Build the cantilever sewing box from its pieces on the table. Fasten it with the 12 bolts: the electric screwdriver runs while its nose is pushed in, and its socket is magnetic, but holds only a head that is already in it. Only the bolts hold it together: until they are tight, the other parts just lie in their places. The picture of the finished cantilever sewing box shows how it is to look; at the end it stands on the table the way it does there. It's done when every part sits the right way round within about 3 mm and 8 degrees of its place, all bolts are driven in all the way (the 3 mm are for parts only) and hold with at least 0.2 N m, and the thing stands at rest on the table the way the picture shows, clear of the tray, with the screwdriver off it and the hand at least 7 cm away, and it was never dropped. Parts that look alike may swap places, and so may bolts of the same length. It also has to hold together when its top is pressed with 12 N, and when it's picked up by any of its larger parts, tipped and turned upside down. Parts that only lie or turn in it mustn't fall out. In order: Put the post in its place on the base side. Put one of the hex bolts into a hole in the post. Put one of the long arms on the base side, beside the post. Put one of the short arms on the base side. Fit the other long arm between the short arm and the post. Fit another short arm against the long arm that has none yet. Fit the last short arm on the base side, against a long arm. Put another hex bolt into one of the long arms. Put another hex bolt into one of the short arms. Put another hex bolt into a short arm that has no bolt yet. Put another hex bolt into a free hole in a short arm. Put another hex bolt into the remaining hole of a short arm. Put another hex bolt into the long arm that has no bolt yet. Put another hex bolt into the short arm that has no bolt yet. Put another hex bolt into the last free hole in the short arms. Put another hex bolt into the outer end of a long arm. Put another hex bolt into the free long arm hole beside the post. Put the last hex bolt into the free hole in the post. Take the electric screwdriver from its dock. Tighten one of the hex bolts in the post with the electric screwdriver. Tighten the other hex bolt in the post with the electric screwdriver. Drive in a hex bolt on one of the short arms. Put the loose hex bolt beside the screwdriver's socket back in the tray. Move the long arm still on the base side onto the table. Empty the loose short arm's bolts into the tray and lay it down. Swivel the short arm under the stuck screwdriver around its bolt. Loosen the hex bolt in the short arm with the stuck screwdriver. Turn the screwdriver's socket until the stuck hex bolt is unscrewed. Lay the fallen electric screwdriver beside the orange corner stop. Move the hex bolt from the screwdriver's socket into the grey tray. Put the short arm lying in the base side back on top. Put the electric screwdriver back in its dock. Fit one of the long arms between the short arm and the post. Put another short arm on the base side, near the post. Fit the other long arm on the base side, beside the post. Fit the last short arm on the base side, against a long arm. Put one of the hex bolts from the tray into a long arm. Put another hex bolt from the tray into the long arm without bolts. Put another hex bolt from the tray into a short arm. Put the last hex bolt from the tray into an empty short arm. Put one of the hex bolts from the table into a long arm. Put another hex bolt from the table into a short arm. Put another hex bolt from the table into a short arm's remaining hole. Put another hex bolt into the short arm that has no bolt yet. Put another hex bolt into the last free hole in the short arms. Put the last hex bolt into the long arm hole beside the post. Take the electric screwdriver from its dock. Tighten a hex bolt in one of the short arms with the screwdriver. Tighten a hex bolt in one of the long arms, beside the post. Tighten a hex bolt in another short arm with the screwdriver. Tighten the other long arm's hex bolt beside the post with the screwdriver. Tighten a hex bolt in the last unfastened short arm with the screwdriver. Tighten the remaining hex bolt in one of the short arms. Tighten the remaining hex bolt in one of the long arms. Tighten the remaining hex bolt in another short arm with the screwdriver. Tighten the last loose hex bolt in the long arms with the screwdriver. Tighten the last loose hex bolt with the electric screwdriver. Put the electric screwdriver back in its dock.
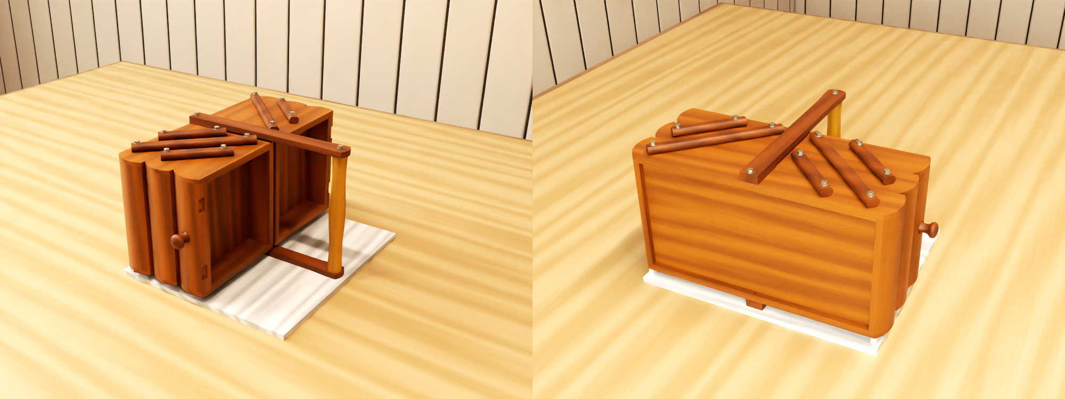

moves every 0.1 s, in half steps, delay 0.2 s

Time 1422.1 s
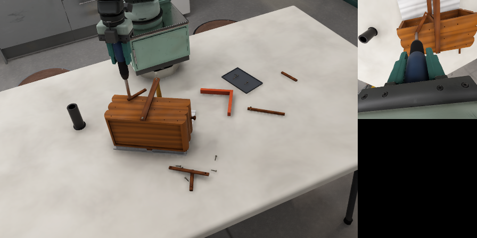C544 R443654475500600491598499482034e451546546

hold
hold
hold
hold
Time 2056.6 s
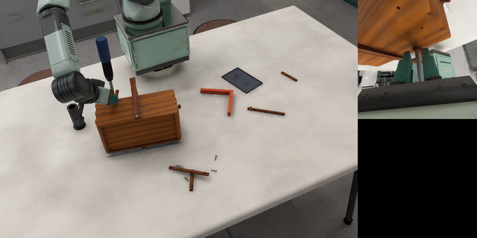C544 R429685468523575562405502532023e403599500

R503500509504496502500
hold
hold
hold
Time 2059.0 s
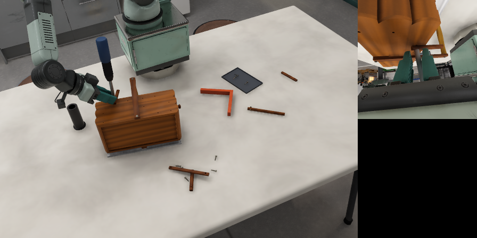C544 R429685470561573531455500589022e390592515

R499500501500532500500
R500500500500532500500
R500500500500530500500
R501500501500530500500
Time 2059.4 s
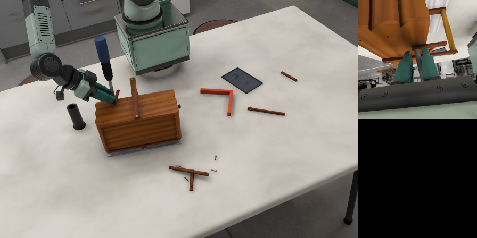C544 R429685470566573515478500598022e388588522

R499500501500532500500
R499500501497532500500
R500500500497532500500
R500498500500532500500
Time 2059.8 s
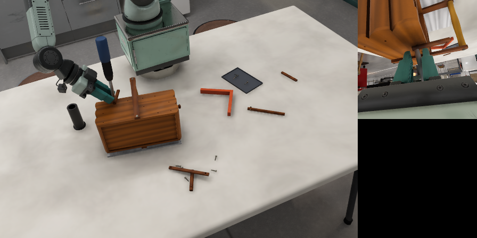C544 R429685470568573499502500600022e386584528

R500500503500532500500
R500500503500530500500
R500500500500530500500
R500500500500532500500
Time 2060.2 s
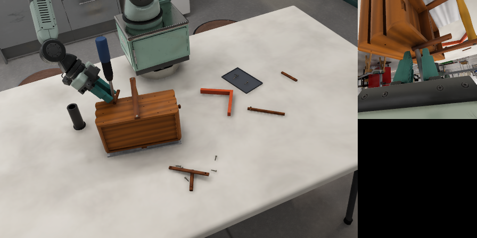C544 R429685471566573482526500597022e384581535

R500500503500532500500
R501500501500530500500
R500500500500522500500
R500498500500510500500
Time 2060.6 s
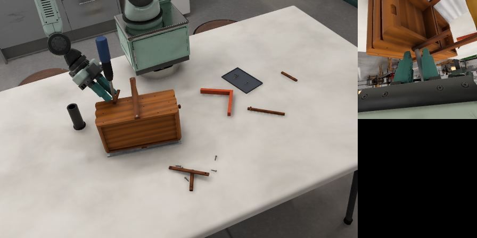C544 R429685471560573467548500588022e383580541

hold
hold
hold
hold
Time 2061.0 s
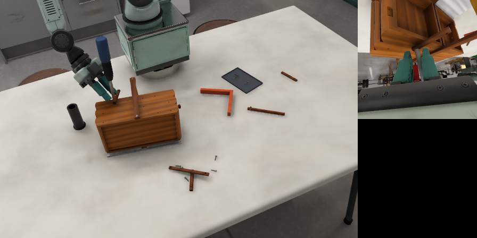C544 R429685471558573465552500585022e382579542

hold
hold
hold
hold
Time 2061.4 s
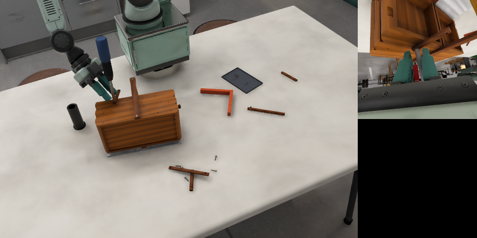C544 R429685471558573465552500585022e382579542

hold
hold
hold
hold
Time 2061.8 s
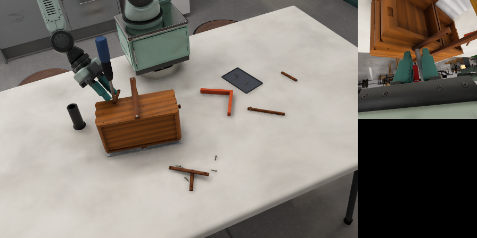C544 R429685471558573465552500585022e382579542

hold
hold
hold
hold
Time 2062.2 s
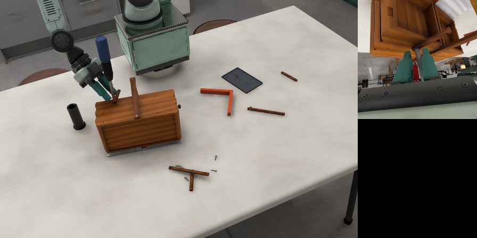C544 R429685471558573465552500585022e382579542

hold
hold
hold
hold
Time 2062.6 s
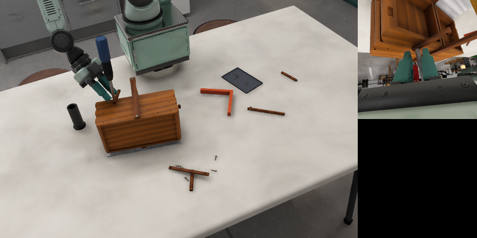C544 R429685471558573465552500585022e382579542

hold
hold
hold
hold
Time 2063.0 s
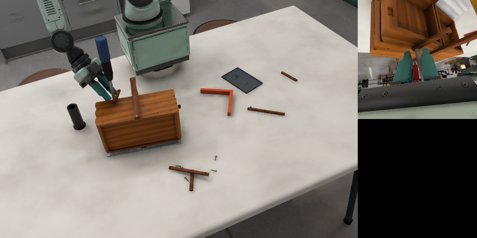C544 R429685471558573465552500585022e382579542

hold
hold
hold
hold
